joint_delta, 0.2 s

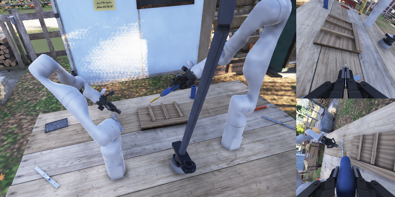R joints -16 -1 -21 140 -78 46 55, 340 -84 1036, 27 73 -63, 12 -67 -73, 32. L joints -40 59 -37 93 -10 67 101, 446 273 856, -31 -71 -63, -93 8 37, 2. Camera -545 268 1596, 81 -17 -56, -24 -97 -5

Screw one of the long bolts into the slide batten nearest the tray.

R499499501501499503502490 L494541444541492435588498
